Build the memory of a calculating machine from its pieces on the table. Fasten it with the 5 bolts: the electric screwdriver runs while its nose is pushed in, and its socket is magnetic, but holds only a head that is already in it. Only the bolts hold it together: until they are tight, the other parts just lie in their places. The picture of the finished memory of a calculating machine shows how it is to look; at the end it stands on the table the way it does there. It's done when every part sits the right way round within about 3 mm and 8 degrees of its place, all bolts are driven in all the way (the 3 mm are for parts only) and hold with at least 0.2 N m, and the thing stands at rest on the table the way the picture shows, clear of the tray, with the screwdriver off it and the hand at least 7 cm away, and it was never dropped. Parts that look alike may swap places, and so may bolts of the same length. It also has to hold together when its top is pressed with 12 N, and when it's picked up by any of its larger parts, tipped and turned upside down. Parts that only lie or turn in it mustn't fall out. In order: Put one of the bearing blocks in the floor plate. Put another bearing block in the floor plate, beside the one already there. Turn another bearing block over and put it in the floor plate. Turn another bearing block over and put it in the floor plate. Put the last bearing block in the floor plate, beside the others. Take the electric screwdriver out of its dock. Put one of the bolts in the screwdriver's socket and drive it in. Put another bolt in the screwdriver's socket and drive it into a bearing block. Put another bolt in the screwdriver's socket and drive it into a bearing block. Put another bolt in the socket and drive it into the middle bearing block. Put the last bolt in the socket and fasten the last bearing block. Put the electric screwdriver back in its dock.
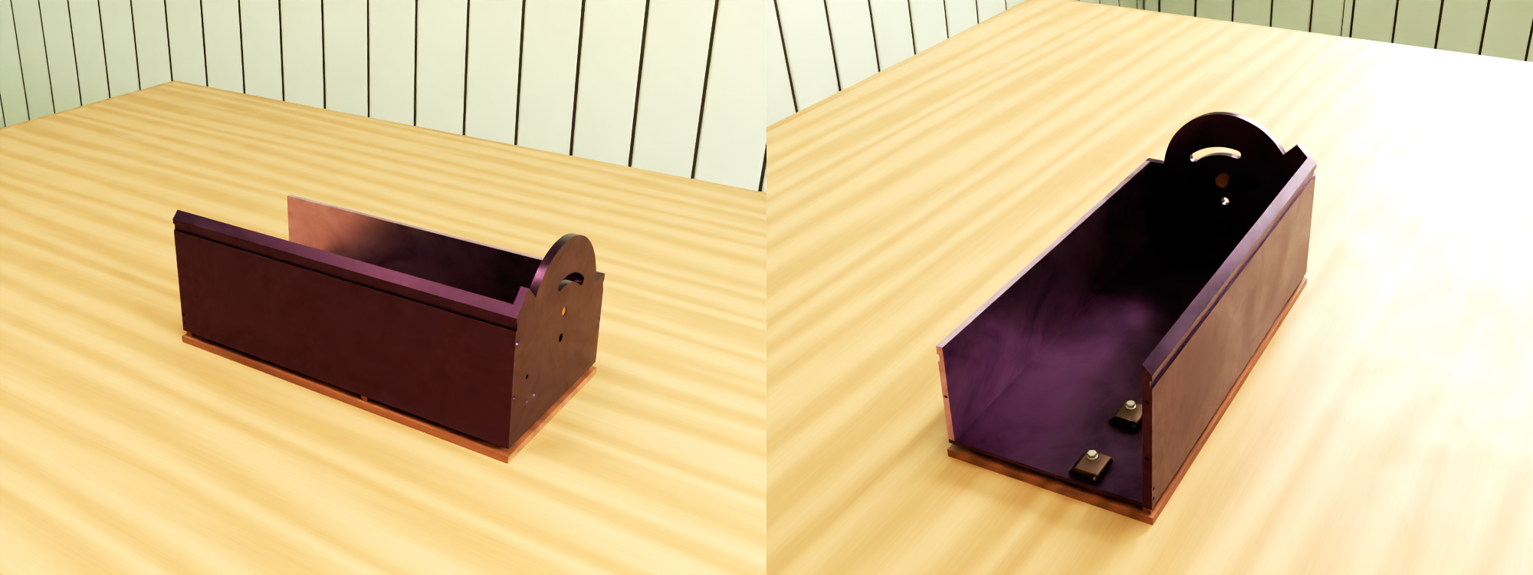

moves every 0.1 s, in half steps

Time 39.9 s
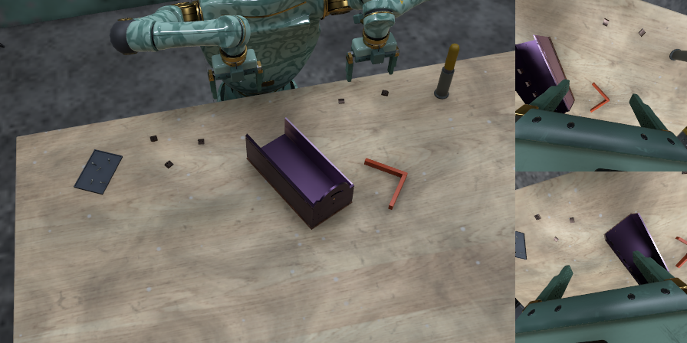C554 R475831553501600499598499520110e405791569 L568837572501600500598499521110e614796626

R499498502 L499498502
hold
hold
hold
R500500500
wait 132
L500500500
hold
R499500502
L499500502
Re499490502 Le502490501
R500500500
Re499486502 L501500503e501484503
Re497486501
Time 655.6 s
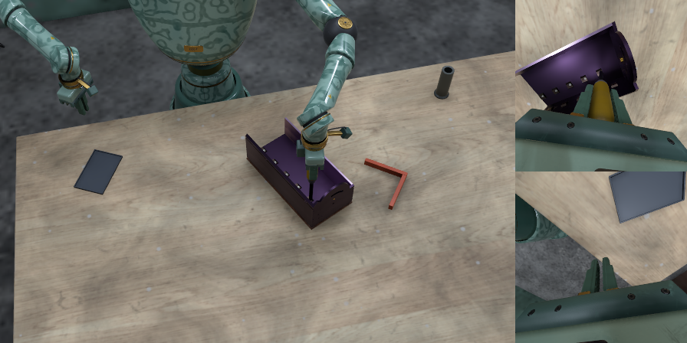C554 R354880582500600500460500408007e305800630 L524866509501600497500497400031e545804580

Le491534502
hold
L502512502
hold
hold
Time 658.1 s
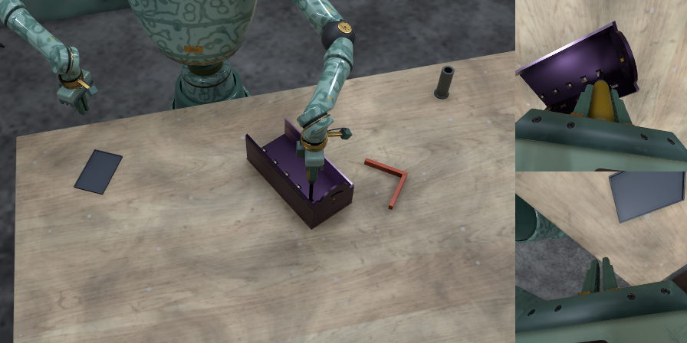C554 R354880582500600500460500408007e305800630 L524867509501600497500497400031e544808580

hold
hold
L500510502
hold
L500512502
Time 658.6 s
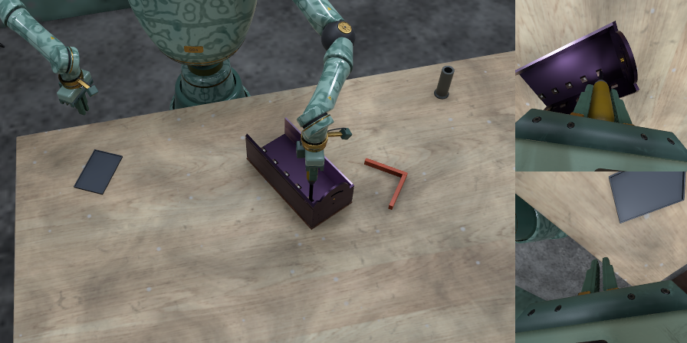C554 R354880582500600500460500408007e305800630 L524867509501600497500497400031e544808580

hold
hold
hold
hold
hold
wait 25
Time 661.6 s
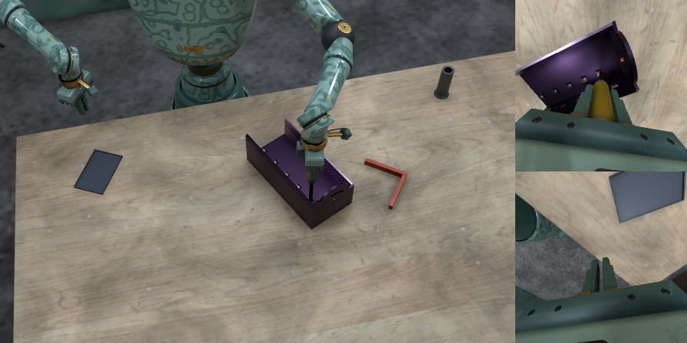C554 R354880582500600500460500408007e305800630 L524867509501600497500497400031e544808580

hold
hold
hold
hold
hold
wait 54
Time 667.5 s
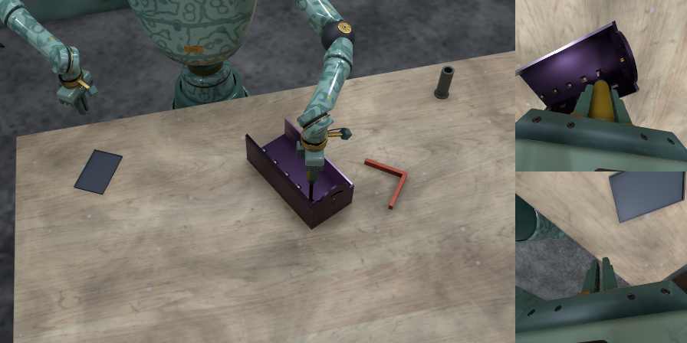C554 R354880582500600500460500408007e305800630 L524867509501600497500497400031e544808580

hold
hold
hold
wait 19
L502510502
L502500502
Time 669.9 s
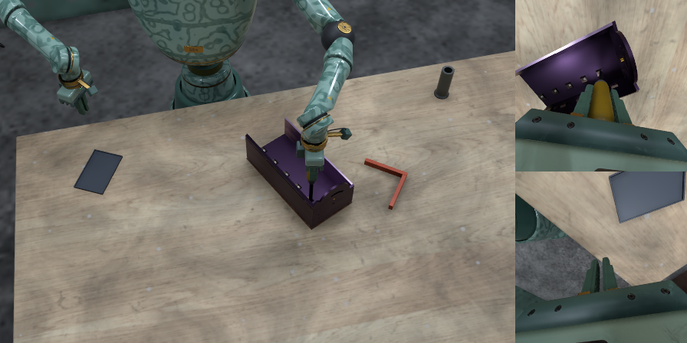C554 R354880582500600500460500408007e305800630 L524867509501600497500497400031e544808580

L501484504
L501458504
L501428504
L510406512500496500500
L521402523500490500500
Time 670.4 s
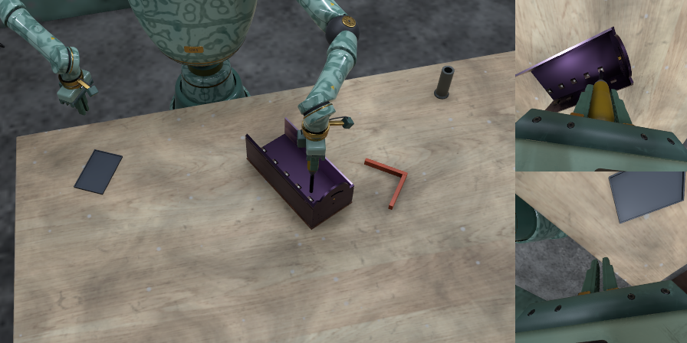C554 R354880581500600500460500408007e305800630 L525854511501600498501498400031e547803581

L543416538500484500500
L560436554500478500500
L571458567502472500500
L578476573502468500500
L580486575502468500500
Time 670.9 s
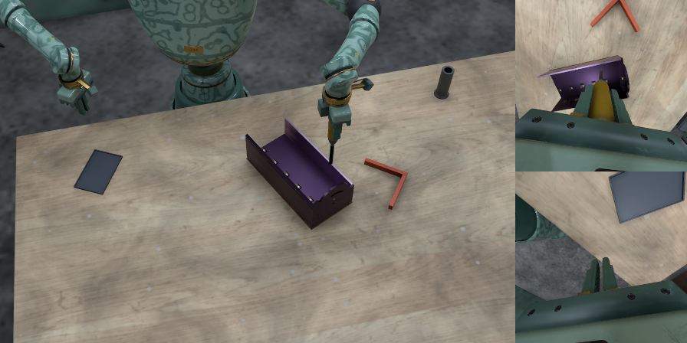C554 R354880581500600500460500408007e305800630 L541839525502600498522498403031e563794594

L579488577502468500500
L580488575500468500500
L580486571500468500500
L580486571502468500500
L580486573502468500500
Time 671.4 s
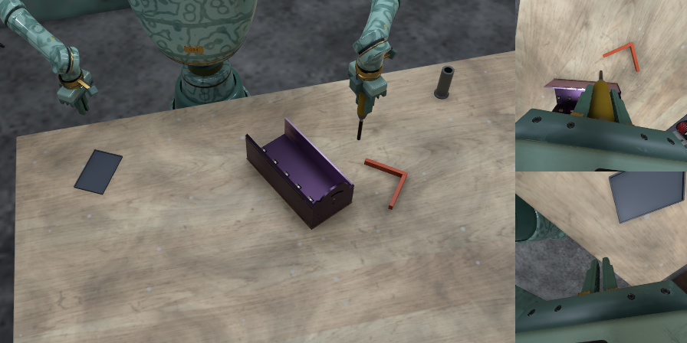C554 R354880581500600500460500408007e305800630 L562837544502600499549498413031e574789616

L578486575500468500500
L577488577500468500500
L577488577500468500500
L578486573500468500500
L580488573500468500500e502482566
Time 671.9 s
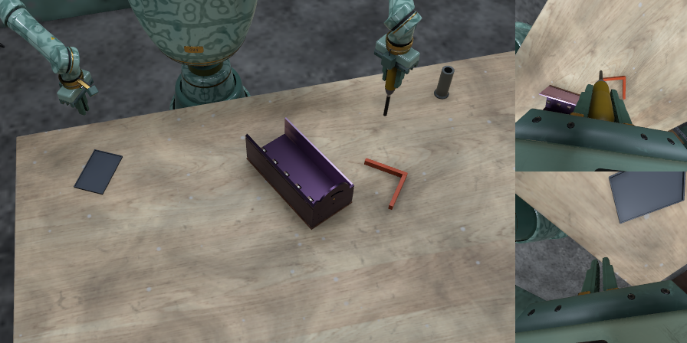C554 R354880581500600500460500408007e305800630 L581834562502600499570498429031e579782637

Re498496498 L580490575502468500500
L578490575502470500500e498484557
L578490573500470498500
L576494572500468498500
L576492572500468498500
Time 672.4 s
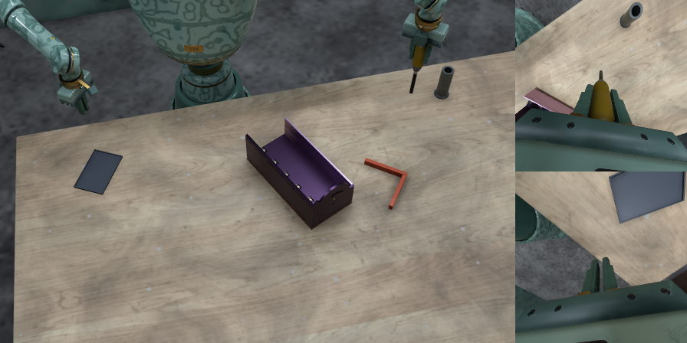C554 R354880582500600500460500408007e305799629 L604832583502600500589498455031e578777652

L575488570500470500500
L576488574500470500500
L576490574500468498500
L577492570500468498500e498502510
L572492565500470498500
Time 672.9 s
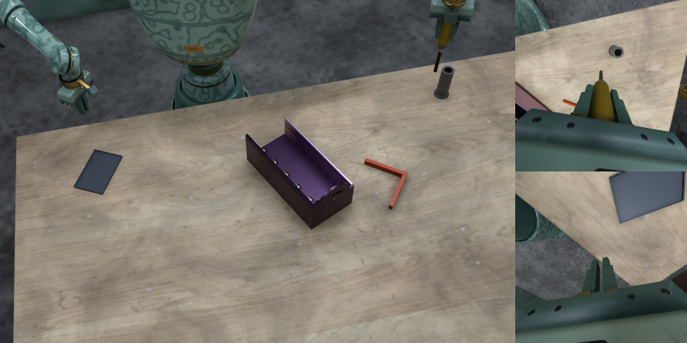C554 R354880582500600500460500408007e305799629 L625830603502600500598498482031e577775658

L562492561502474498500
L548504550502478498500
L535520536500484500500
L520528519
L509526506
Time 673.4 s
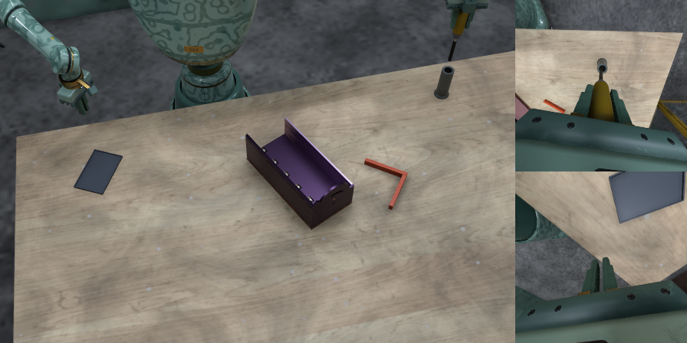C554 R354880581500600500460500408007e305799629 L637833614501600501600499500031e577777656

L500516500500500498500
hold
hold
hold
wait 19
L500498502
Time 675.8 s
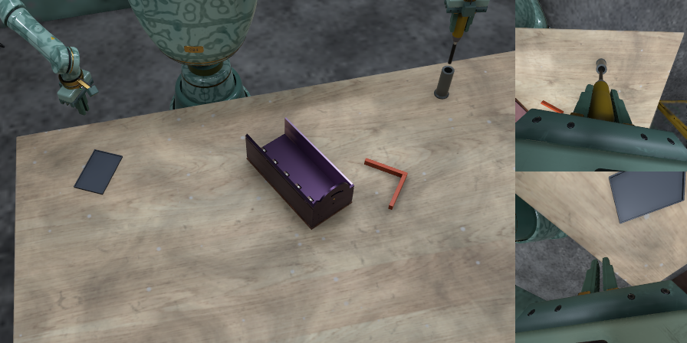C554 R354880581500600500460500408007e305799629 L637836614502600501600498500031e577777657

L500508502
L502522502
L502534500
L502544500
L502548502
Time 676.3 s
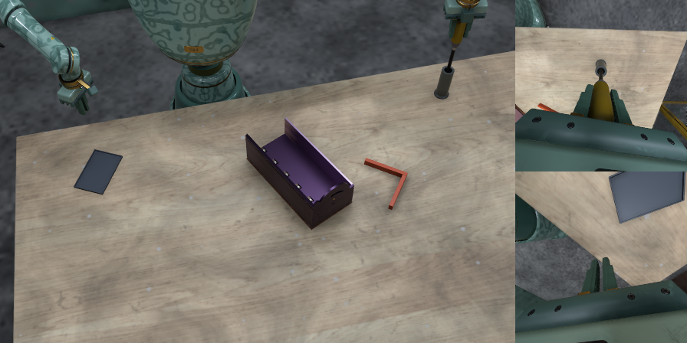C554 R354880581500600500460500408007e305799629 L638843615502600501600498500031e577779656

L502546502
L502546502
L500546500
L500546500
L500546500
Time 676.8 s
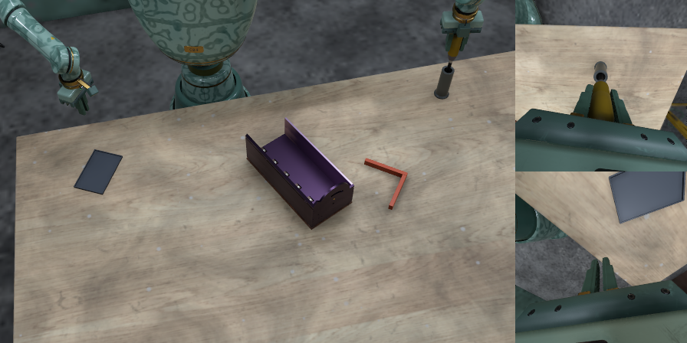C554 R354880581500600500460500408007e305799629 L638857615502600501600498500031e578783653

L500546500e501520486
L498548500
L500538500
L500522502
L499512504
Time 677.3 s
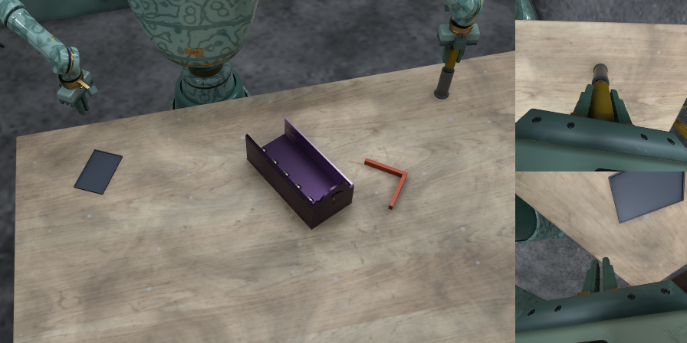C554 R354879581500600500460500408007e305800630 L638868615502600501600498499031e578787649

L500508502
L500506502
L502504502
L501502504
hold
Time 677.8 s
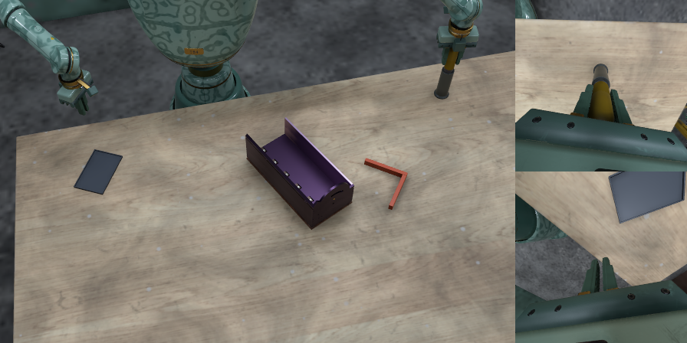C554 R354880581500600500460500408007e305800630 L638869615502600500600498499031e578787648

hold
hold
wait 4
L501504504502500500526
hold
hold
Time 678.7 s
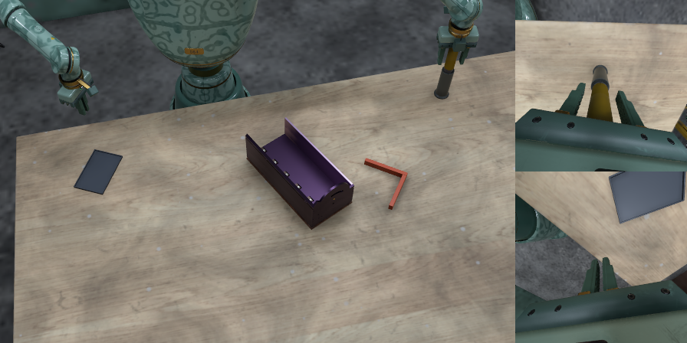C554 R354880581500600500460500408007e305800629 L638870615502600501600498500057e578787648

hold
L498496500
L500486500
L500474502
L498454502
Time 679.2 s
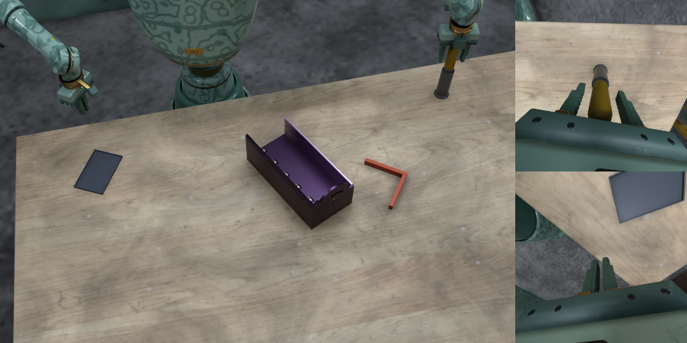C554 R354880581500600500460500408007e305800630 L638866615502600501600498499057e578786649

L498436500
L500422498
L502412498
L502416500
L500426502
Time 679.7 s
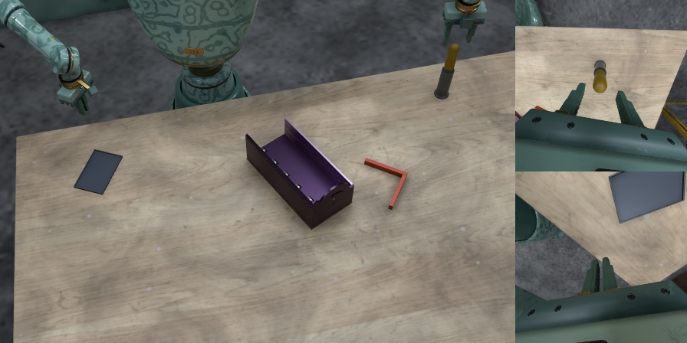C554 R354880581500600500460500408007e305800629 L638845615502600501600498500057e577781654

L500446502
L498464500
L498482500
hold
hold
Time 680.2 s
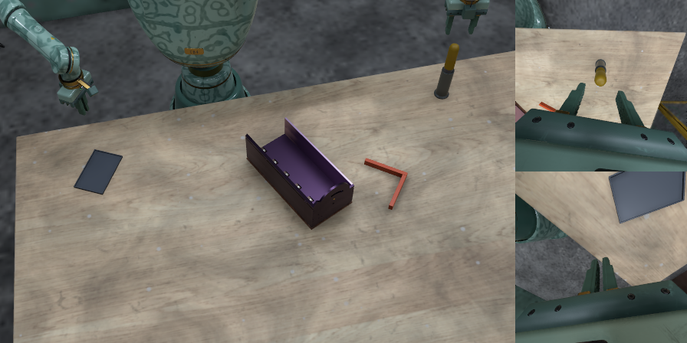C554 R354880581500600500460500408007e305800629 L638839615502600501600498500057e577778655

hold
hold
hold
hold
hold
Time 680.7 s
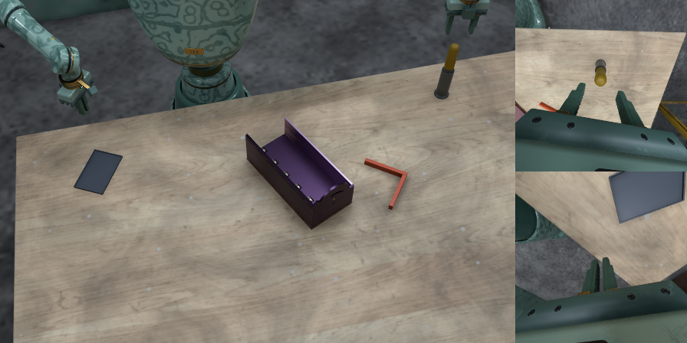C554 R354880581500600500460500408007e305800630 L638839615502600501600498500057e577778655

hold
hold
hold
hold
hold
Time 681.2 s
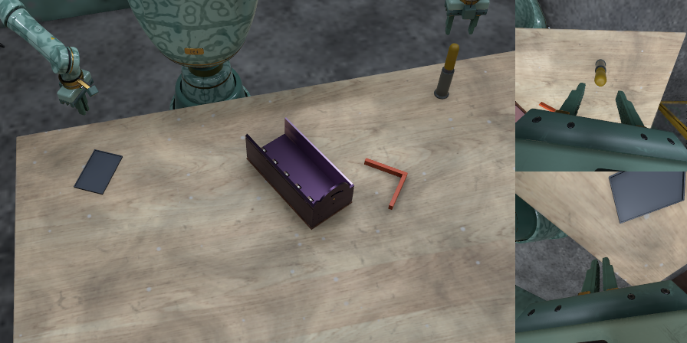C554 R354880581500600500460500408007e305800630 L638839615502600501600498500057e577778655

done
